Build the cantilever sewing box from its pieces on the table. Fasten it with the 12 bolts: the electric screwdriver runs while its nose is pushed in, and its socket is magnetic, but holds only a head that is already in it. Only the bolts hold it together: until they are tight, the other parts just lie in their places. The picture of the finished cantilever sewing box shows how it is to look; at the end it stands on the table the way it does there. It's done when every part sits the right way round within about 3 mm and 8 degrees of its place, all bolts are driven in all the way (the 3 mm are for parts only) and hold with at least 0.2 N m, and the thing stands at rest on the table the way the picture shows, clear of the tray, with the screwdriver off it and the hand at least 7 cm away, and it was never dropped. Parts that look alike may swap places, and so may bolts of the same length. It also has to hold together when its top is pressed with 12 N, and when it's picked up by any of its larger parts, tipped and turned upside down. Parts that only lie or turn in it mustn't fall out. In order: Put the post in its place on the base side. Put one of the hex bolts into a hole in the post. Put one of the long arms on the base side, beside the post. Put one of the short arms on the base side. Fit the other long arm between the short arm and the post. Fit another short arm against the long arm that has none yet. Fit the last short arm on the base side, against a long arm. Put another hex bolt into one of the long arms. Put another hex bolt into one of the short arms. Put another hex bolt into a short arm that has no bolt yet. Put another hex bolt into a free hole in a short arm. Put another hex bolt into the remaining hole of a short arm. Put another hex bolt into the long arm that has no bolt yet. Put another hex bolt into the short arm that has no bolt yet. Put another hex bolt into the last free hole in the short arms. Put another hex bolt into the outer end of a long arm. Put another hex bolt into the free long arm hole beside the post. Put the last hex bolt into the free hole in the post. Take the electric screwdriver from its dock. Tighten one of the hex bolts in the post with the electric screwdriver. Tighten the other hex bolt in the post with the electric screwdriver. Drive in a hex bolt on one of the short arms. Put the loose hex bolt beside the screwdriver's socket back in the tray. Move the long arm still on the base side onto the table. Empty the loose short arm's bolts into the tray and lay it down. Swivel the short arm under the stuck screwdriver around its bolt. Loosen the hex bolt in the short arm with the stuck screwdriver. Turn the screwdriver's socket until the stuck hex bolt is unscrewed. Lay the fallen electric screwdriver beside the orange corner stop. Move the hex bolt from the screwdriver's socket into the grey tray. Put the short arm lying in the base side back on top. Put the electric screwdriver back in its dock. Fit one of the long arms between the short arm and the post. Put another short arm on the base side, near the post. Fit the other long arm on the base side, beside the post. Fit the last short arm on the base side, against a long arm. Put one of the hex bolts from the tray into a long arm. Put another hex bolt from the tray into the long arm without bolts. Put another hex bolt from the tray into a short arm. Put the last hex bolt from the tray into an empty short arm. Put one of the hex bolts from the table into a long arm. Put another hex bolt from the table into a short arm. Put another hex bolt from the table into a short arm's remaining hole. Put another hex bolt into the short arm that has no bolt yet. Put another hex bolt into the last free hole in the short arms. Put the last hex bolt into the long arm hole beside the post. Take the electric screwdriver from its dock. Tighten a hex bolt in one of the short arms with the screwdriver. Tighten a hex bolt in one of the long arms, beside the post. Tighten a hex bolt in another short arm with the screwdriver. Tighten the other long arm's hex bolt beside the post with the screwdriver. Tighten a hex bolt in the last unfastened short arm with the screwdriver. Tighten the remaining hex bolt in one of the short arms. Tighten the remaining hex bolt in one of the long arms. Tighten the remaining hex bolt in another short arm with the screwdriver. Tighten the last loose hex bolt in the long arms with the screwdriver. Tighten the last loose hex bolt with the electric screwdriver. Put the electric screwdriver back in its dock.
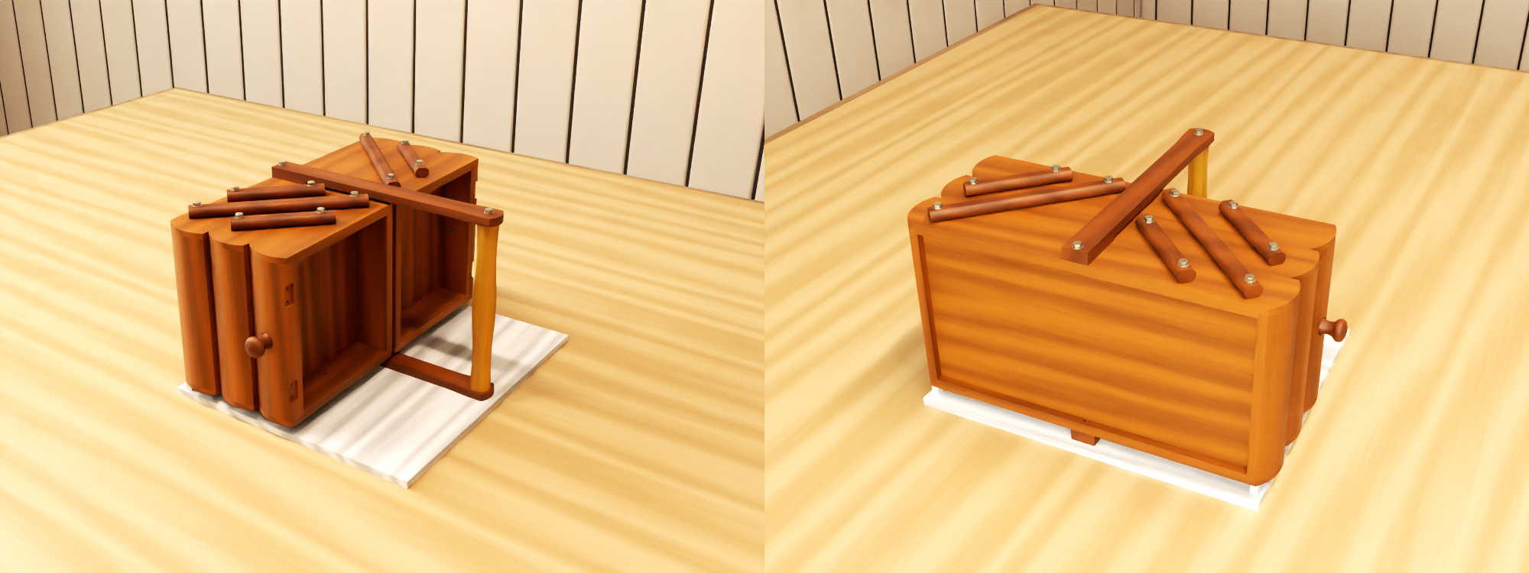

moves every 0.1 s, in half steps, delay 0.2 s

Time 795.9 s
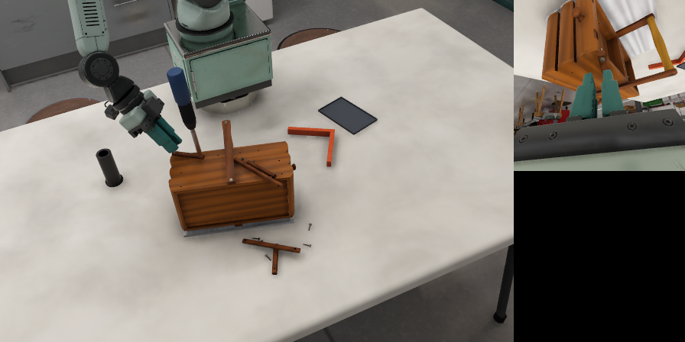C544 R439683462555582485526501597013e406571521

hold
hold
hold
hold
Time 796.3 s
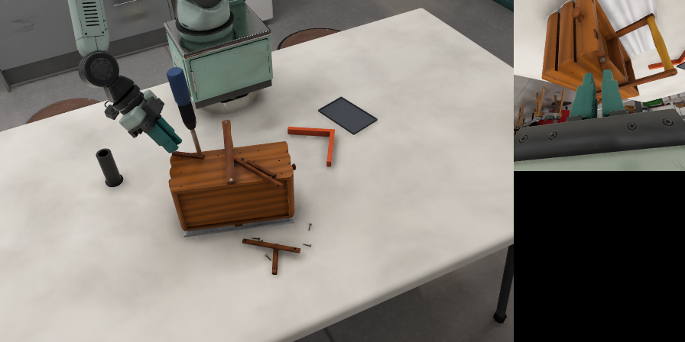C544 R439683462555582485526501597013e406571521

hold
hold
hold
hold
